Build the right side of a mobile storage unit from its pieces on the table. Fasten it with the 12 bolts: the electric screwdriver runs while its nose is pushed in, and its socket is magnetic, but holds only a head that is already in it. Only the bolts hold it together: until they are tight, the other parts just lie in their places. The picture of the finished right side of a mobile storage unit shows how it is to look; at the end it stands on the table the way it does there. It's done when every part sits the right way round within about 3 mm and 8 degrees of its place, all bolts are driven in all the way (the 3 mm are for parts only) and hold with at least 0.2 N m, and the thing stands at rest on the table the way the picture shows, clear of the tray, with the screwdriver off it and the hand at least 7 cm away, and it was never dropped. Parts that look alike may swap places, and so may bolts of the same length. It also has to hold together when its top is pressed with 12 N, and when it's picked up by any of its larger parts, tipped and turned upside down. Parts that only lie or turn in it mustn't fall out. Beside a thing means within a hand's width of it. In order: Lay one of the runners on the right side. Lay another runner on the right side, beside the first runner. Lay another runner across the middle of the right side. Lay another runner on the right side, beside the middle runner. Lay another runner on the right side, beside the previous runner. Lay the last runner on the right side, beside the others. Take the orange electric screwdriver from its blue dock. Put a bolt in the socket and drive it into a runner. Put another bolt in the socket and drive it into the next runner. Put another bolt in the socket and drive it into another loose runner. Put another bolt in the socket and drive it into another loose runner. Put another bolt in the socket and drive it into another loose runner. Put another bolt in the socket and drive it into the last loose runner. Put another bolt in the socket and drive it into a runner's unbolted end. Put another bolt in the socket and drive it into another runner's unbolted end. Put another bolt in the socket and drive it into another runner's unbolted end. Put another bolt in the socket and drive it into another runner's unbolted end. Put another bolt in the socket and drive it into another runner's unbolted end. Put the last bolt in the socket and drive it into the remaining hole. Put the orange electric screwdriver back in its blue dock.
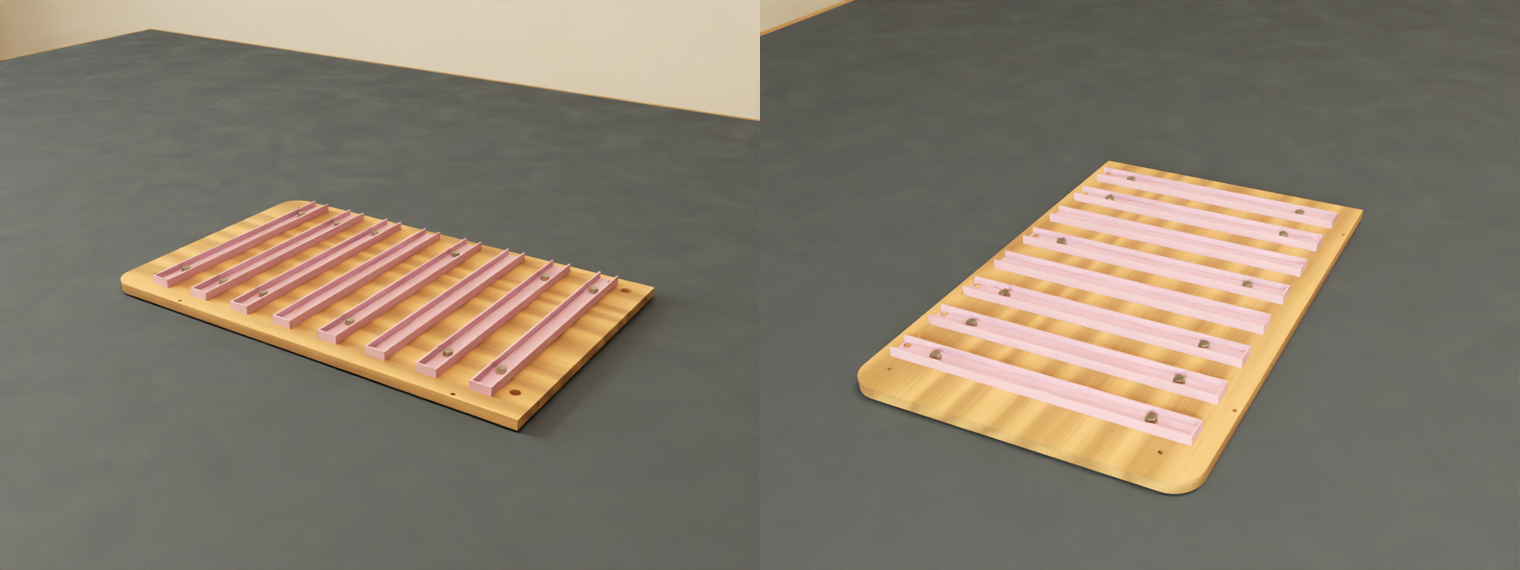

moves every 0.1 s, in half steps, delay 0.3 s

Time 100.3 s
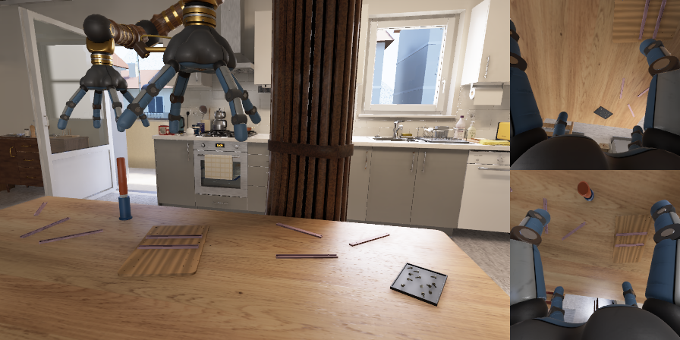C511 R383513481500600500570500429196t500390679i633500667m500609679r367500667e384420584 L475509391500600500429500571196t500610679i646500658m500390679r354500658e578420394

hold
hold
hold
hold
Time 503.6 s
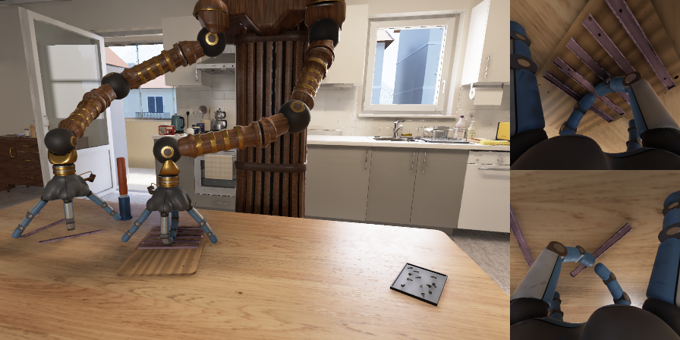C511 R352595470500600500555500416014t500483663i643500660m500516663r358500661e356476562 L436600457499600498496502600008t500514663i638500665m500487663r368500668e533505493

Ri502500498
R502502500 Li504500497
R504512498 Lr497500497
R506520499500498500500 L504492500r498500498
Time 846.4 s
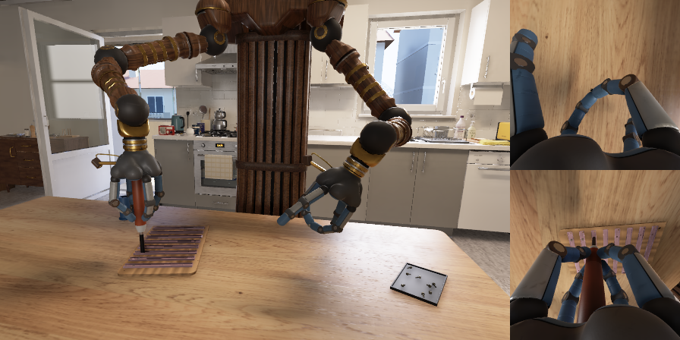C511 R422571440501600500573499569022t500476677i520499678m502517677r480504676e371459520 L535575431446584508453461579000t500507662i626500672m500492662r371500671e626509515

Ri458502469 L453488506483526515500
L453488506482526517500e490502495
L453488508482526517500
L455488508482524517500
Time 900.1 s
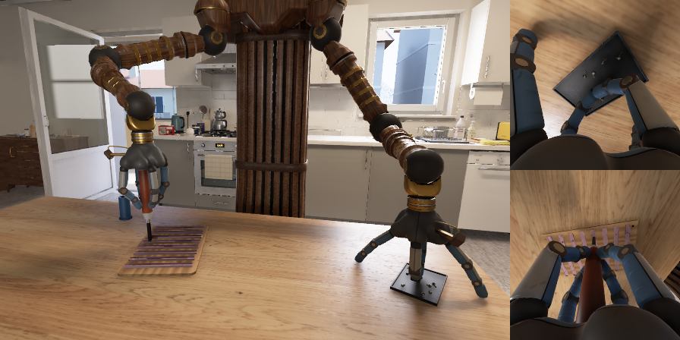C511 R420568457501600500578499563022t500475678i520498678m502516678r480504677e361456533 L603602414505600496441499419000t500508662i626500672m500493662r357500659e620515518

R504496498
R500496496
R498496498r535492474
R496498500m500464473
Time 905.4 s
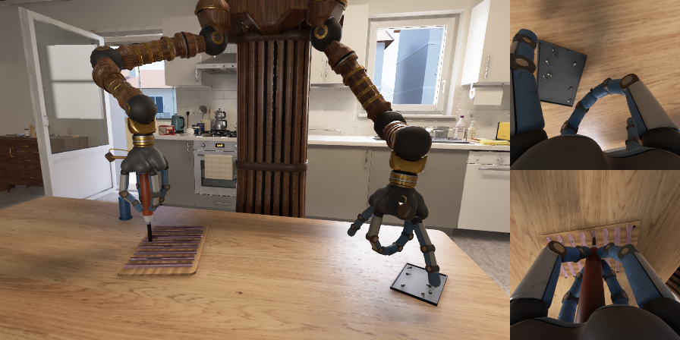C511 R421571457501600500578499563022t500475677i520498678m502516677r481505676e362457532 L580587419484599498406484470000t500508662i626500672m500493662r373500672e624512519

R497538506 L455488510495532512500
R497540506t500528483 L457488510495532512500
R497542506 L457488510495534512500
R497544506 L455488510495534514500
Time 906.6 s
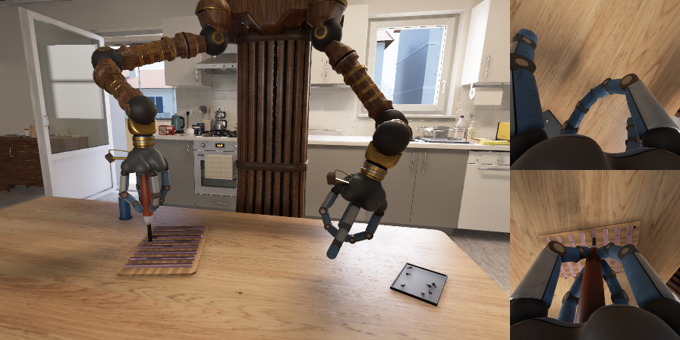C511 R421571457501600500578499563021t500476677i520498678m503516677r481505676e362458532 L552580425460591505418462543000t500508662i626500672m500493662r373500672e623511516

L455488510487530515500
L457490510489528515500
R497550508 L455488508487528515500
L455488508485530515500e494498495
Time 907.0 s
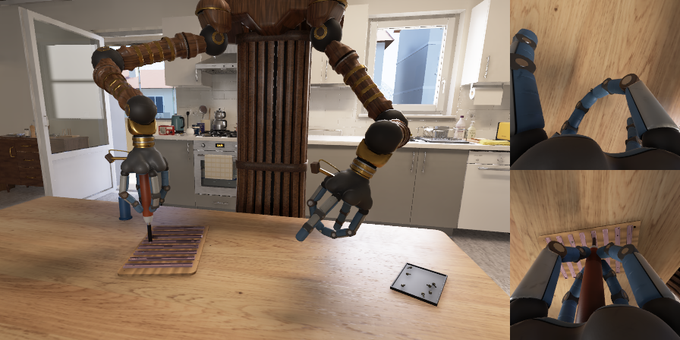C511 R421571457501600501578499563021t500476677i520498678m503516677r481505676e363458531 L540577428451587507438459568000t500508662i626500672m500493662r373500672e622512515

L455490510485530515500
R497550508 L455490508485528515500
Rr534493475 L455490510485526515500
L455488510483526515500
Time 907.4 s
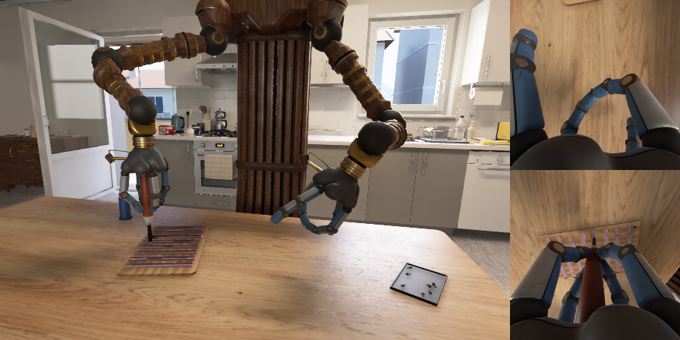C511 R421571457500600500577500564020t500476677i520494678m507515676r483509675e363458531 L531574430443582509460463584000t500508662i626500672m500493662r373500672e621512514

L455488510482526517500
L455490508482526517500e491502493
L455490508481526514500
L455488508480526516500
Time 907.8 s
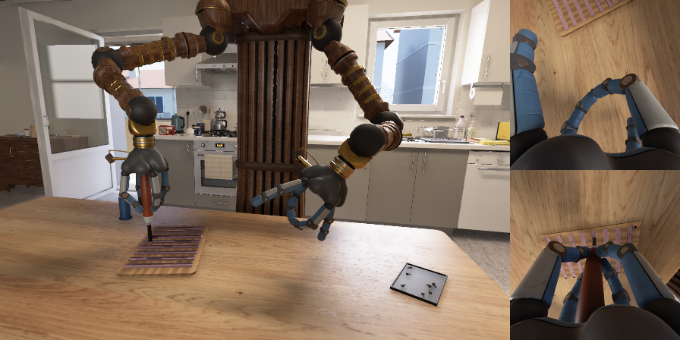C511 R421571457500600500577500563020t500476677i520494678m507515676r483509674e363458531 L522572432437577511480470593000t500508662i626500672m500493662r373500672e618513514

L455488510480524516500
L455490512480524516500
L455488512482524517500
L461490509483522515500
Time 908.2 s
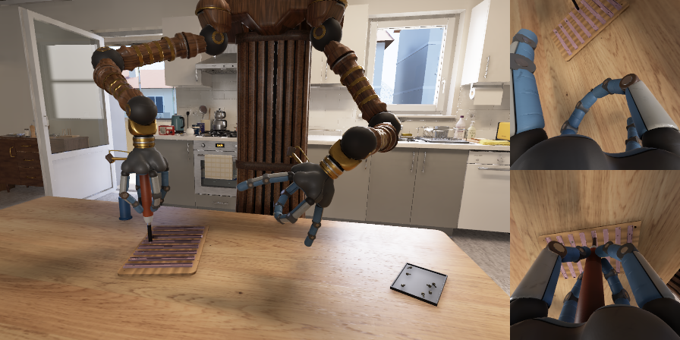C511 R421571457500600500577500563020t500476677i520494678m507515676r483509674e363458532 L513569434430570513502484599000t500508662i626500672m500493662r373500672e615514513

L469494505487516511500
L480496504493508505500
L490498501496504502500
hold
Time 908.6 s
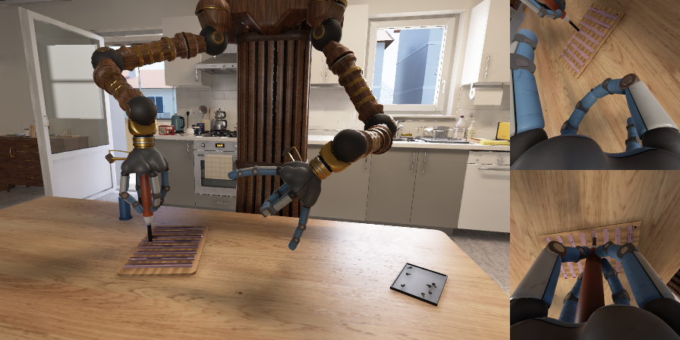C511 R421571457501600500577500563020t500476677i520494678m507515676r483509674e363458532 L504567436425564516520498598000t500508662i626500672m500493662r373500672e612515512

L498500500
hold
hold
hold
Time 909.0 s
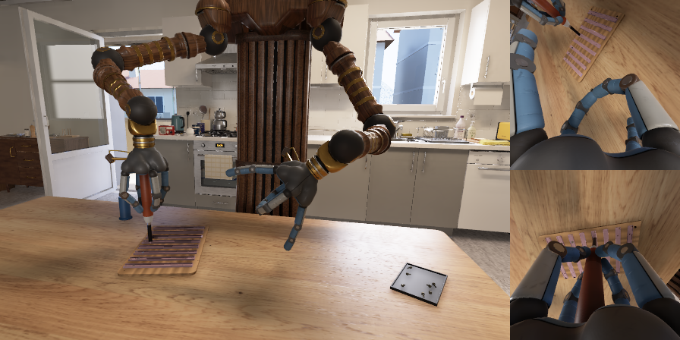C511 R421571457501600500577500563020t500476677i520494678m507515676r483509674e363458532 L503566436425564516522500598000t500508662i626500672m500493662r373500672e611515512

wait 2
R497548508500496498500
R497546508500492498500
R497498506500492500500e498490498
R500420502
R500396500
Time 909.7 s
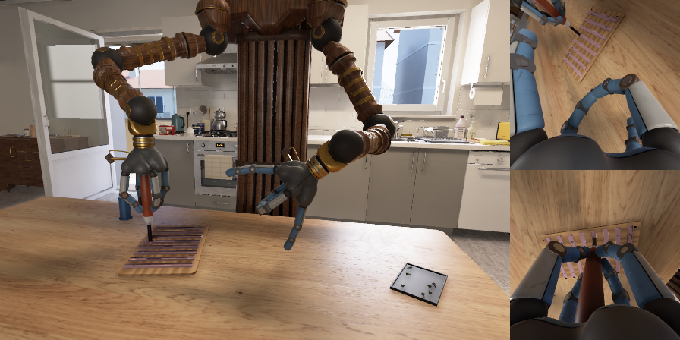C511 R421571457501600500576500565020t500476677i520494678m507515676r483509674e362458532 L503566436425564516522500598000t500508662i626500672m500493662r373500672e611515512

R501436506e490462499
R505482508t500529482
hold
hold
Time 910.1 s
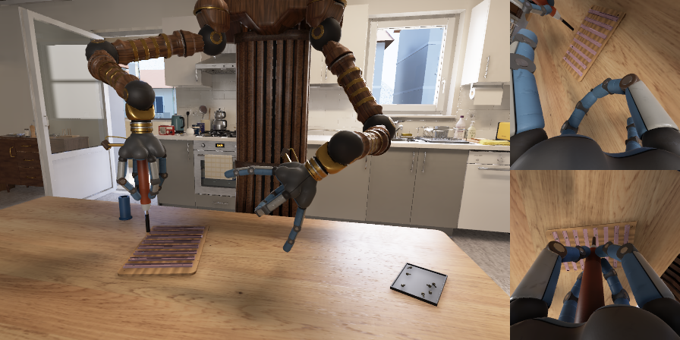C511 R420558456501600500574500567021t500475678i520494678m506515677r483508675e359448533 L502567435425564517522500598000t500508662i626500672m500493662r373500672e612516513

hold
hold
hold
hold
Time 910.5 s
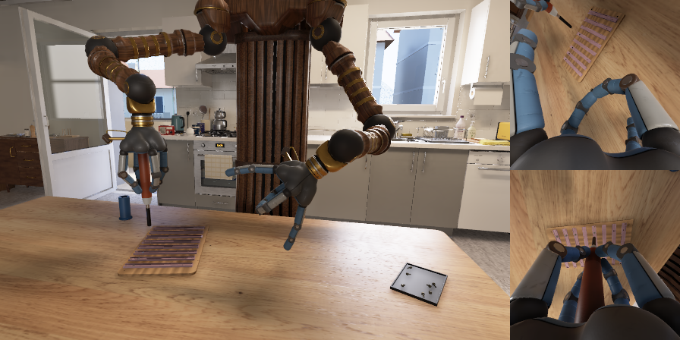C511 R421557457501600500574500567021t500475678i520494678m506515677r483508675e359448532 L503566436425564517522500598000t500508662i626500672m500493662r373500672e612516513

hold
hold
hold
hold
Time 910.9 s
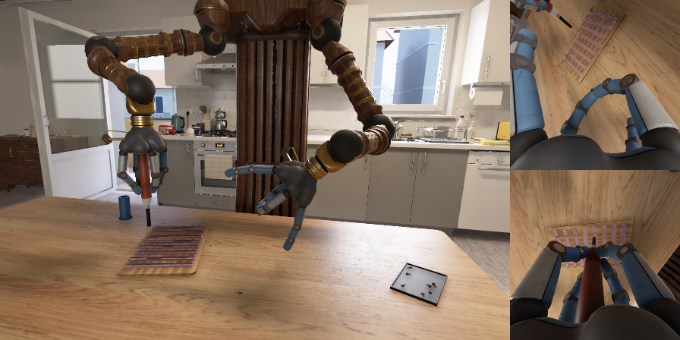C511 R421557457501600500574499567021t500475678i520494678m506515677r483508675e359448532 L503566436425564517522500598000t500508662i626500672m500493662r373500672e612516513

hold
hold
Rm494463471
hold
Rr534492474
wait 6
Ri459505469
R506494501500502496500
R512492499499504490500
R524488496497508484500
R537482493498514476500
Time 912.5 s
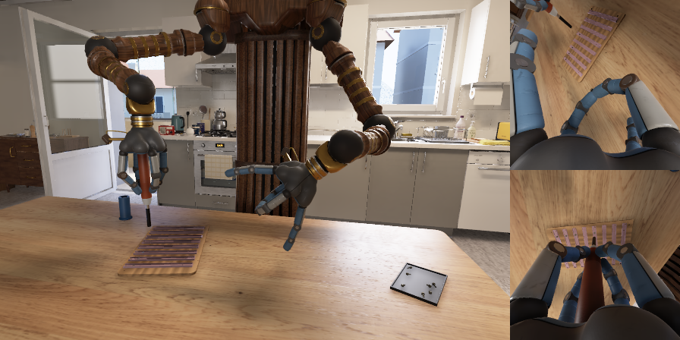C511 R421557457501600500574499567021t500475678i520494678m506515677r483509675e359448533 L503566436425564517522500598000t500508662i626500672m500493662r373500672e612516513

R545480490497516470500r534493474
R545478490497518470500
R547478490497518468500m495463471e500540524 L502500502502504500500
R547480488497516468500 L502500500506508499500e497480464
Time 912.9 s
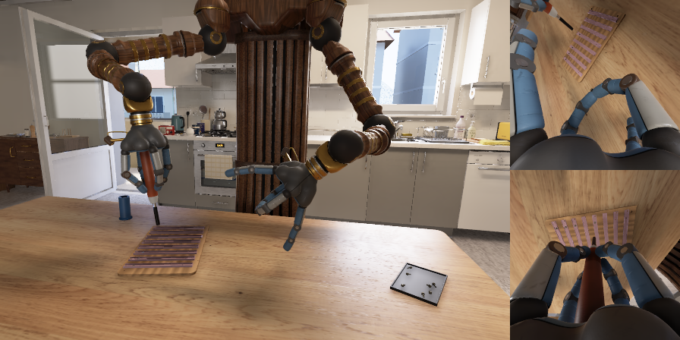C511 R429554455519598498579486560021t500475678i520494678m506515677r483509675e357454538 L503566436425564517522500598000t500508662i626500672m500493662r373500672e612516513

R547480488499516466500 L502500498512514497500m500502499
R549480488501516466500 L500498498518522496500
R549482488501516466500 L498500498520526496500
R547482488501516466500r534492475 L496498498520526496500
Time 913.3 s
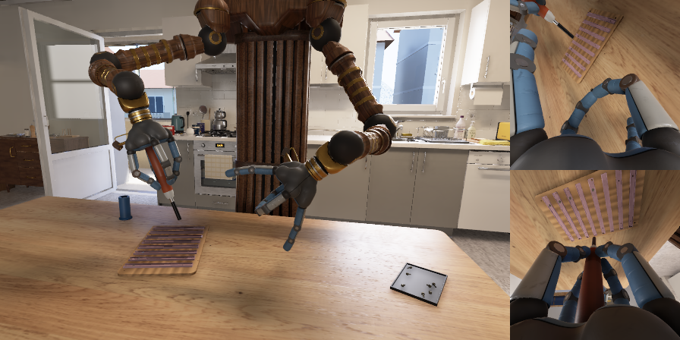C511 R439550452539592493581469551021t500475678i520494678m506515677r483509675e357463544 L503566436426564522526496597000t500508662i626500672m500493662r373500672e611512506

R547480490501514466500e519552518 L488498501516520495500
R549478490503514466500 L477498506512516497500
R547480490503514468500 L469496509506510499500
R543482490503512470500 L463496511
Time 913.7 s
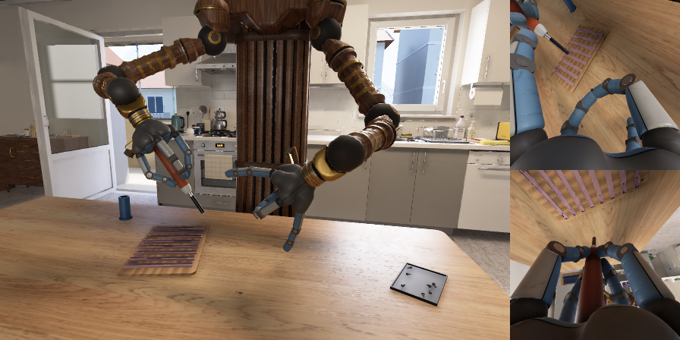C511 R450546449560579489575448540021t500475678i520494678m506515677r483509675e361475549 L502566436435561545543481588000t500508662i626500672m500493662r373500672e602504490

R535486493502510478500 L467498511
R522492496501506486500 L475498508e481492488
R510494499 L488498505
hold
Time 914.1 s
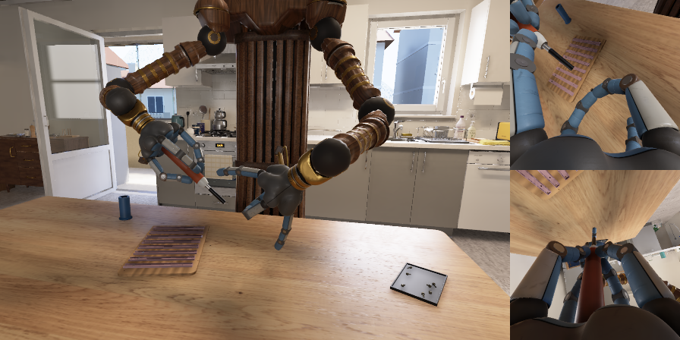C511 R460542446576563484565431532021t500475678i520494678m506515677r483509675e366486553 L495566438438560551548477585000t500508662i626500672m500493662r373500672e596502486

L502500502
hold
hold
hold
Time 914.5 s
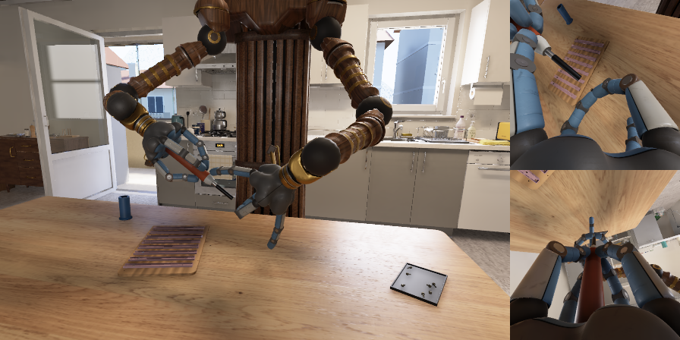C511 R462541445578560483562428530021t500475678i520494678m506515677r483509675e367487553 L492566438438560551548477585000t500508662i626500672m500493662r373500672e595501486

Ri459504469
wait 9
Lm500503498
hold
hold
hold
hold
hold
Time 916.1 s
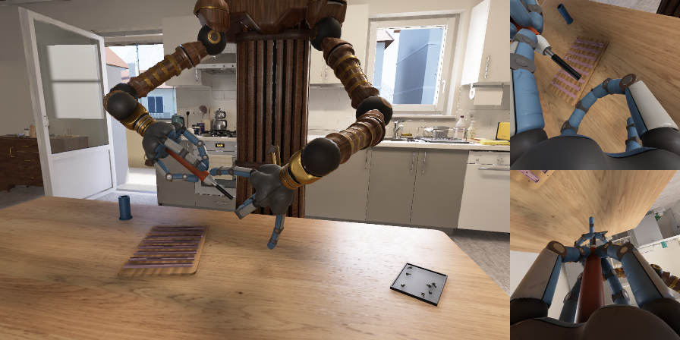C511 R462541445578560483562428530021t500475678i520494678m507515677r483509675e367487553 L492566438438560551548477585000t500508662i626500672m500493662r373500672e595501486

hold
hold
hold
Rr534491475
hold
Ri459505470
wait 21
Rm495463472
hold
hold
L502498502502500500500i501500500m500502499
L498496504t500499499i502500499r498500499
L492492505502502500500i504500497m500501500r496500497
L485486507502506498500t500499500i506500496r494500496
L481482508504506498500i507500495r493500495
L483482509504504500500i508500495m500500499r493500496
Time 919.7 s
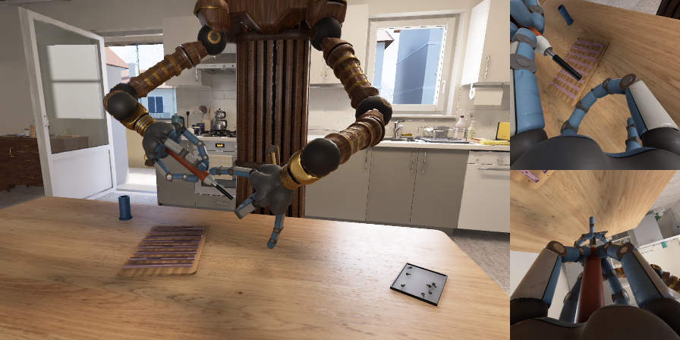C511 R462541445578560483562428530021t500475678i520494678m507515677r483509675e367487553 L491565438438559552548476584000t500508662i628500671m500493662r372500671e594501485

Rr533490475 L483486509502504500500t500500499i511500493m500500499r494500496
R510500501500500500500r532490476 L487490509i514500491r496500497
Ri458506469 L489492509r497500497
R514502501m493464472 L489492509i517500489
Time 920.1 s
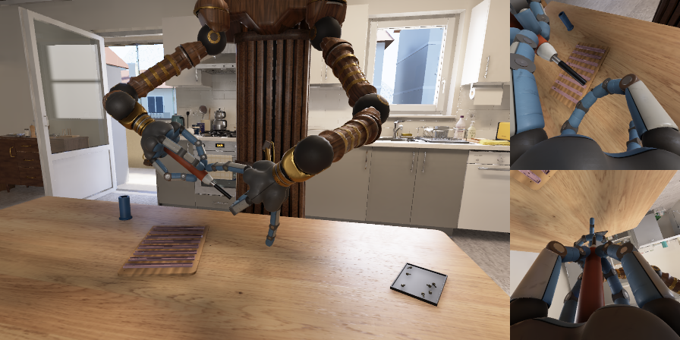C511 R461540445578560482562428530020t500475678i520493678m508515676r484509674e366487554 L488563439440557556551473582000t500508662i623500673m500492662r363500665e591500483

Rr531489477
L487494509
L487492509r499500499
Ri458507469m492463471r532491477 Li519500488
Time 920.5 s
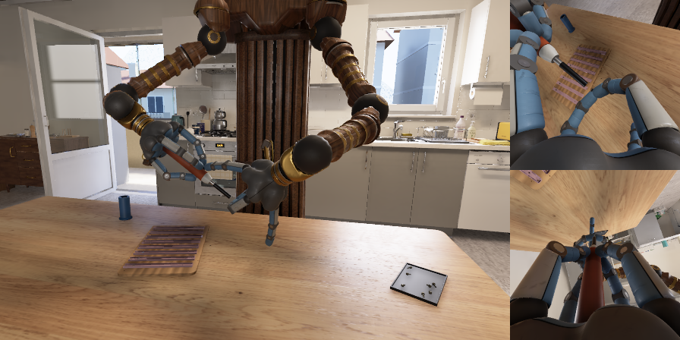C511 R461540445578559482562427530020t500475678i520493678m508515676r484510674e366487554 L488562439439556556551473582000t500508662i622500674m500493662r360500663e590500483

hold
L489494511i520500487
Lr499500500
Rr531490477
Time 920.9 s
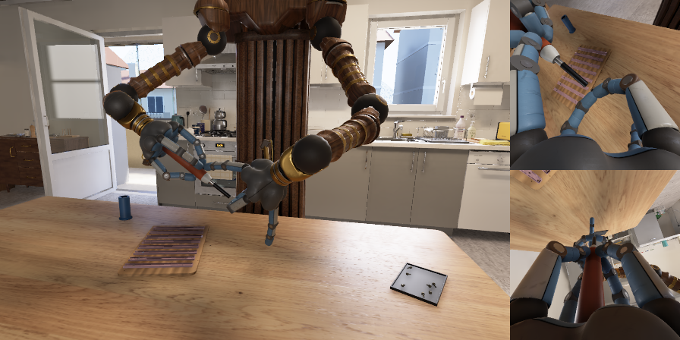C511 R460540445579559482562427530020t500475678i520493678m508515676r485510674e366487555 L487562439439556556551473582000t500508662i621500675m500493662r360500662e590500483

hold
Li521500485r500500499
Lr499500499
L493496507
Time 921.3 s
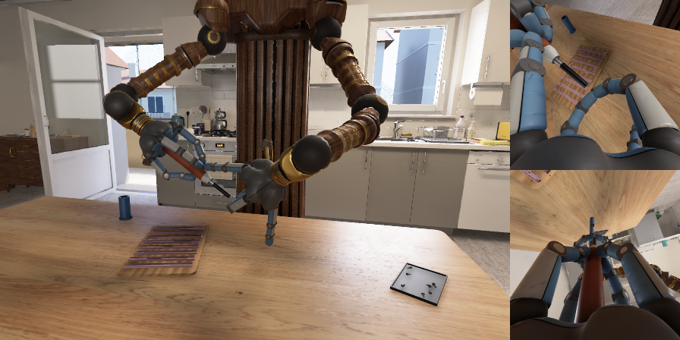C511 R460540445579559482562427530020t500475678i520493678m508515676r485510673e366487555 L487562439439556556551473582000t500508662i622500676m500493662r358500661e590500483

L497500506r500499500
L501502506i521499485r501500501
L503502506
L506502505
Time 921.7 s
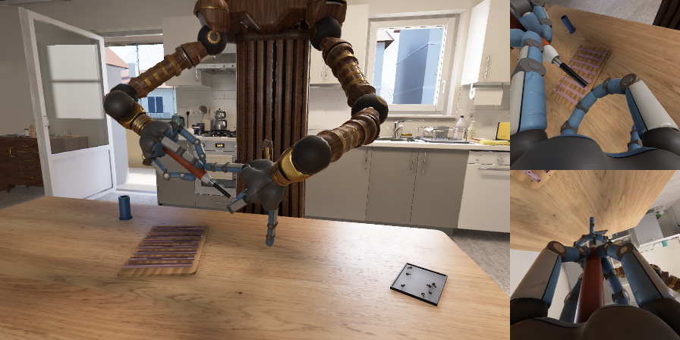C511 R461540445579559482562427530020t500475678i520493678m508515676r485511673e367487554 L488563439439556556551473582000t500508662i624501674m500493662r358500661e590500483

Rm493463471 L506502503
Rr532490476 L508502499
L506500501
hold
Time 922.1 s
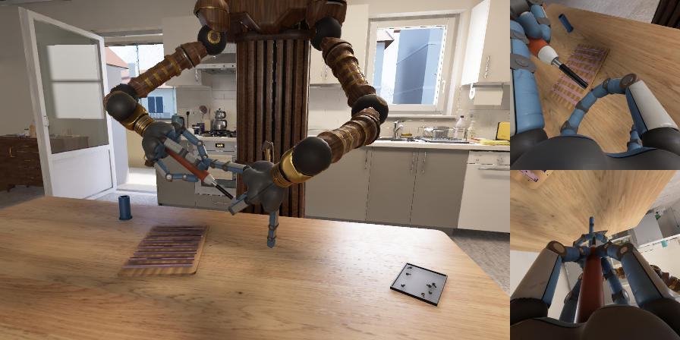C511 R462541445578560483562427530020t500475678i520494678m507515677r484510674e367487553 L489564440440557556551473582000t500508662i642500661m500493662r358500661e591500483

L502498502500500498500
hold
hold
hold
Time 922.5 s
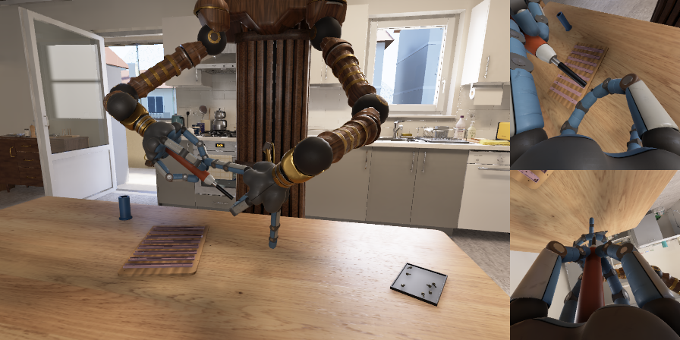C511 R462541445578560483562428530020t500475678i520494678m507515677r485510674e367487553 L489564439441558556551473581000t500508662i643500660m500493662r358500661e591500483

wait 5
Rr532490475
Ri459506469
hold
Ri459506470
hold
hold
Rr533491475
hold
hold
L508502501
L514506499
L514506497
L514506497
hold
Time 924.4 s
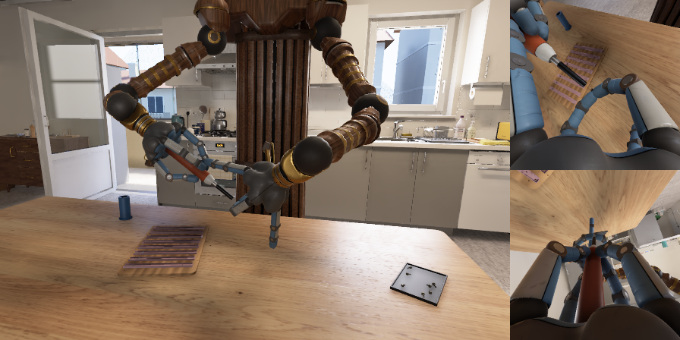C511 R462541445578560483562428530020t500475678i520493678m507515677r485510674e367487553 L490565439441558556551472581000t500508662i643500660m500493662r358500661e591500483

hold
hold
Rr533491474 L502498502
hold
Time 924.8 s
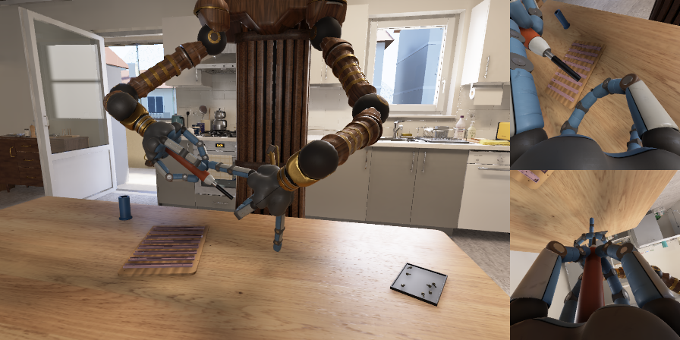C511 R462541445578560483562428530020t500475678i520493678m507515677r485510674e367487553 L492566438441558556551472581000t500508662i643500660m500493662r358500661e591500483

hold
Rt500528482
hold
hold
Rm494464472
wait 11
Rt499528483i459505471
Rr534491473
Ri459505470
hold
hold
hold
hold
hold
hold
Rt499528483
hold
hold
Rt499528482
Rt499528482
hold
hold
hold
Rr534491472
hold
hold
hold
hold
hold
hold
Rt499528483
Rt499528483
Rt499528483m494464473
Rt499528483
Rt499528483
Rt499528483r535491472
Rt499528483
Rt499528483
Rt499528483
Rt499528483 L500498502
Rt499528483 L498494502
Rt499528483 L492490503e495492490
Rt499528483 L485486507
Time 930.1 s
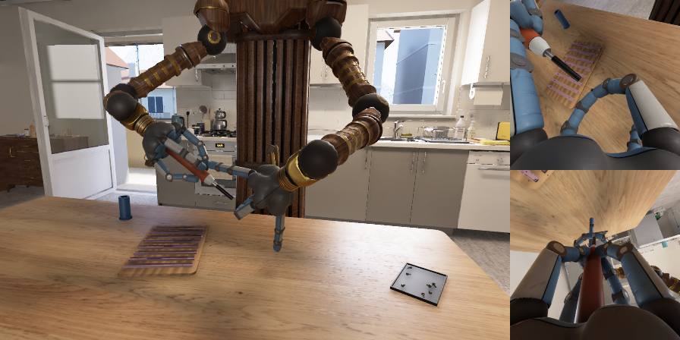C511 R462541445578560483562428530020t500475678i520493678m507515677r485510674e367487553 L492566438441558556551472581000t500508662i643500660m500493662r358500661e591500483

Rt499528483 L483484509498500502500
Rt499528483 L485486507
Rt499528483 L492490505
Rt499528483 L496492504
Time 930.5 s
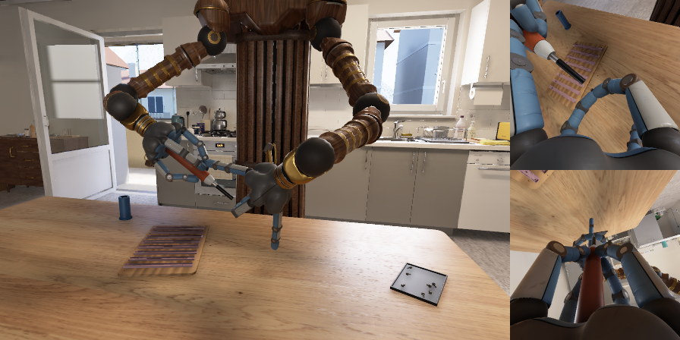C511 R462541445578560483562428530020t500475678i520493678m507515677r485510674e367487553 L489563439441558556551473582000t500508662i643500660m500493662r358500661e591499482

Rt499528483 L496494504
Rt499528483r535491471 L498494504
Rt499528483 L498496504
Rt499528483 L498496502
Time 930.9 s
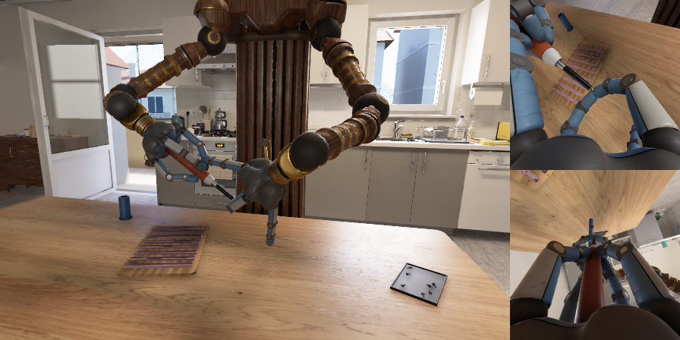C511 R462541445578560483562428530020t500475678i520493678m507515677r485510674e367487553 L487562439441558556551473582000t500508662i643500660m500493662r358500661e591499482

Rt499528483i460506471
Rt499528483m494465473
Rt499528483 L502496504
Rt499528483 L500496504
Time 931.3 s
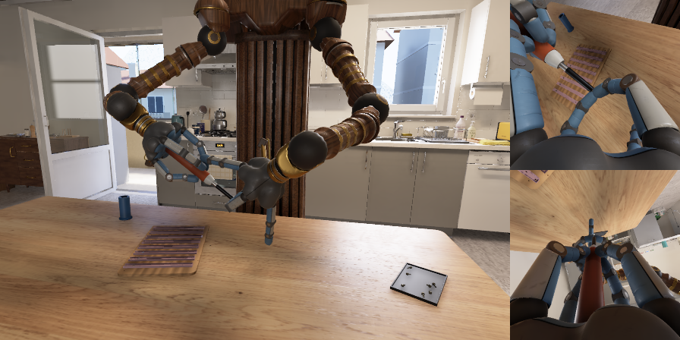C511 R462541445578560483562428530020t500475678i520493678m507514677r485510674e367487553 L486561439441558556551474582000t500508662i643500660m500493662r358500661e590499482

Rt499528483
Rt499528483 Lt500500501
Rt499528483 L498498502
Rt499528483
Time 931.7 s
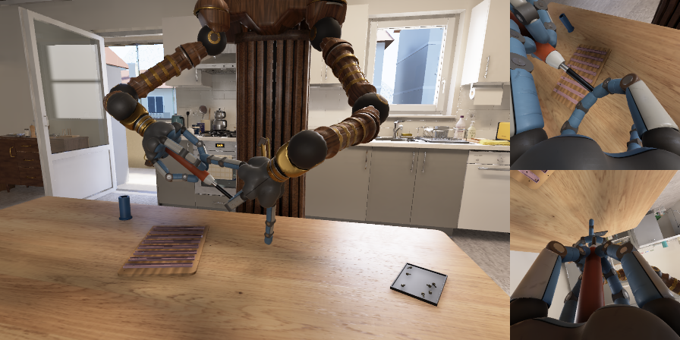C511 R462541445578560483562428530020t500475678i520493678m507515677r485510674e367487553 L486561440441558556551474582000t500508662i643500660m500492662r358500661e590499482

Rt499528483 L502498504
Rt499528483 L506500503
Rt499528483 L508504501
Rt499528483 L512506501
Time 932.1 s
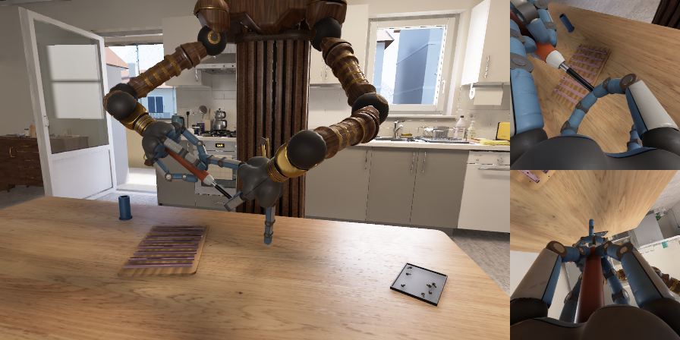C511 R462541445578560483562428530020t500475678i520493678m508514677r485510674e367487553 L486561440441558556551474582000t500508663i643500660m500492662r358500661e590499482

Rt499528483 L512508501
Rt499528483 L512506499
Rt499528483 L512506499
Rt499528483
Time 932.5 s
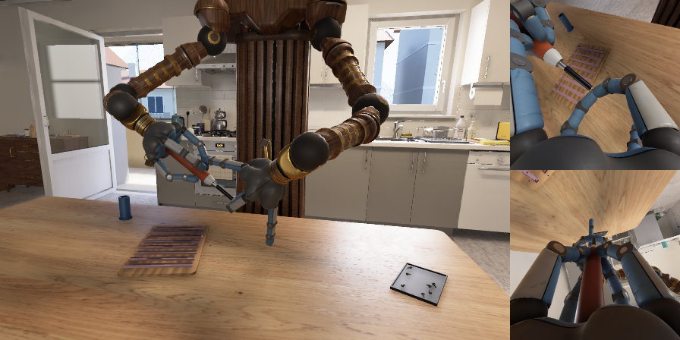C511 R462541445578560483562428530020t500475678i520493678m508515677r485510674e367487553 L488563439441558556551474582000t500508663i643500660m500493662r358500661e591500483

Rt499528483r535491470
Rt499528483
Rt499528483
Rt499528483
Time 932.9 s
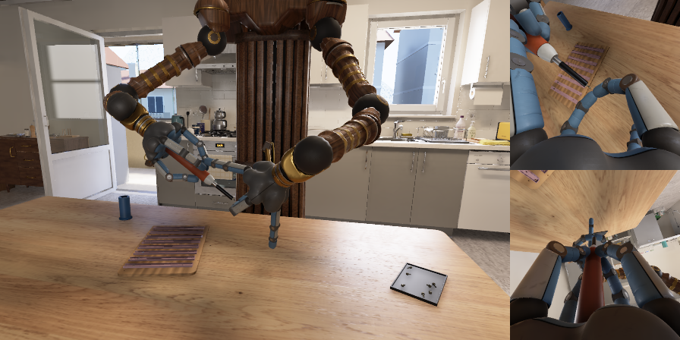C511 R462541445578560483562428530020t500475678i520493678m508515677r485510674e367487553 L489564439441558556551474582000t500508663i643500660m500493662r358500661e591500483

Rt499528483
Rt499528483
Rt499528483
Rt499528483
Rt499528483
Rt499528483
Rt499528483
Rt499528483
Rt499528483
Rt499528483
Rt499528483
Rt499528483
Rt499528483
Rt499528483r536491470
Rt499528483
Rt499528483
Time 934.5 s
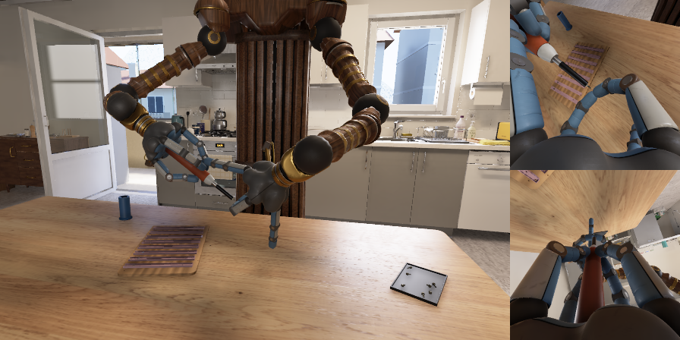C511 R462541445578560483562428530020t500475678i520493678m508515677r485511674e367487553 L489564439441558556551474582000t500508663i643500660m500493662r358500661e591500483

Rt499528483
Rt499528483
Rt499528483
Rt499528483
Rt499528483
Rt499528483
Rt499528483
Rt499528483
Rt499528483
Rt499528483m493465474
Rt499528483
Rt499528483r536491469
Rt499528483
Rt499528483
Rt499528483
Rt499528483
Rt499528483
Rt499528483
Rt499528483
Rt499528483
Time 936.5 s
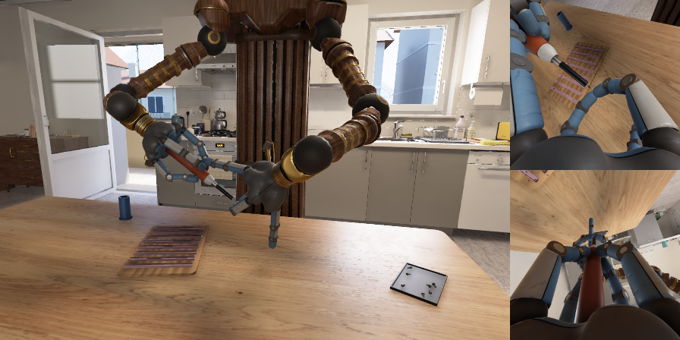C511 R462541445578560483562428530020t500475678i520493678m508515677r485511674e367487553 L489564439441558556551474582000t500508663i643500660m500493662r358500661e591500483

Rt499528483 Lt500501500i502500498m500498501r498500498
Rt499528483 Lt500503500i503500497m500496501r497500497
Rt499528483 Lt500504500m500495501r496500496
Rt499528483 Li504500496
Rt499528483
Rt499528483
Rt499528483 Li503500497
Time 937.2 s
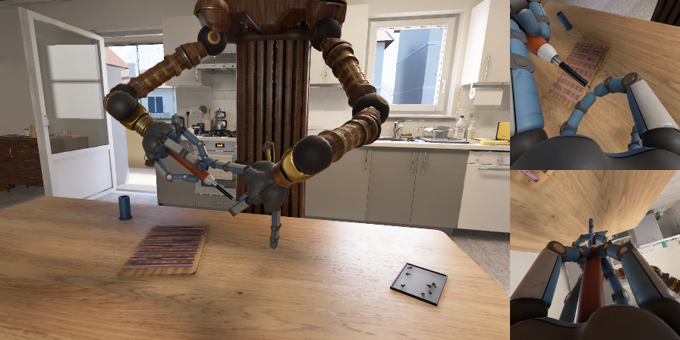C511 R462541445578560483562428530020t500475678i520493678m508515677r485511674e367487553 L489564439441558556551474582004t500512663i643500661m500488663r355500658e591500483

Rt499528483
Rt499528483
Rt499528483 Li503500497
Rt499528483
Rt499528483
Rt499528483 Li503500497
Rt499528483
R496494504t499528483 L508498499i503500497
R487492507500500502500t499528483 L516498495i503500497
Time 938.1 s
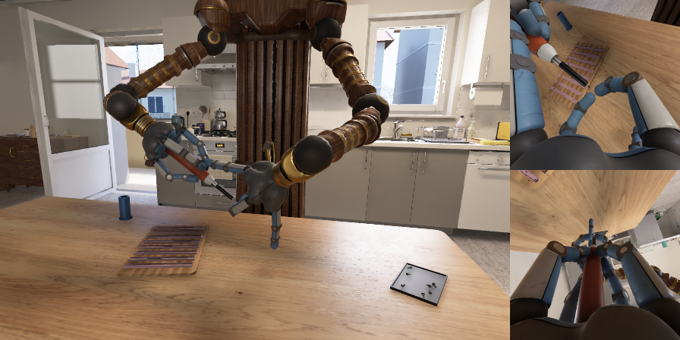C511 R462541445578560483562428530020t500475678i520493678m508515677r485511674e367487553 L489564439441558556551474582006t500512663i640500663m500488663r354500657e591500483

R476498518501498512500t499528483e482472498 L535498489500498496500i503500497e511488491
R465510529502496524500t499528483 L556502483499496492500i503500497
R457518536501494532500t499528483 L576510479495492488500
R454520538503492536500t499528483e469438489 L590518482492490481500i505500496e551492511
R454520540503492536500t499528483 L598522486492488475500
